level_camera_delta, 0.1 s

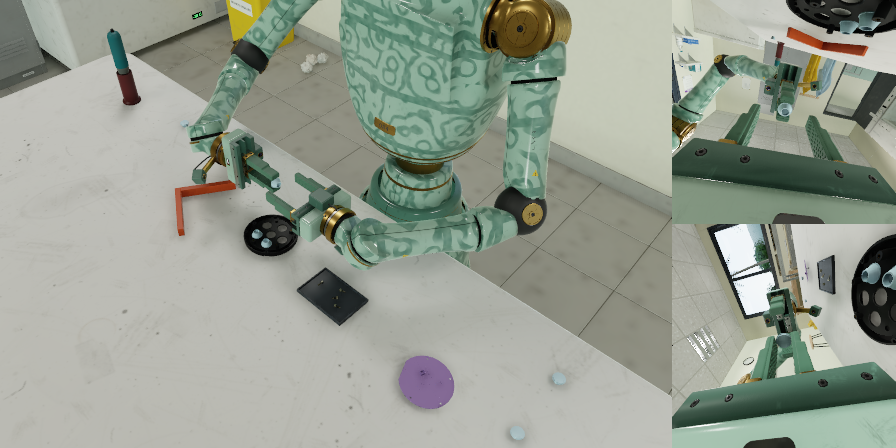R -122 742 863, 72 0 -69, 0 100 0, 21. L -92 740 836, -72 -1 69, -69 0 -72, 64. Camera 1630, 0 71 71, 100 0 0

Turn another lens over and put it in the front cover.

R500500500500500500490 L498499501500500501498
